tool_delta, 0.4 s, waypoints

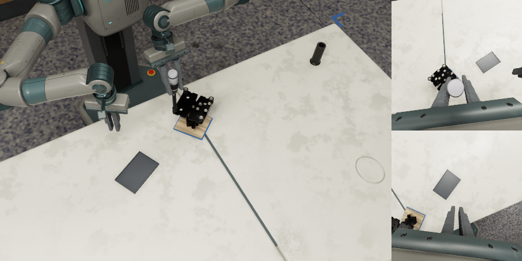R -261 1164 737, 0 100 0, -99 0 10, 12. L -57 1100 853, 18 94 -30, -86 0 -51, 33. Base. Camera 2128, 1 85 53, 100 -1 0

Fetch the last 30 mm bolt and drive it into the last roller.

R500500500 L499500504500499500485 B500500500
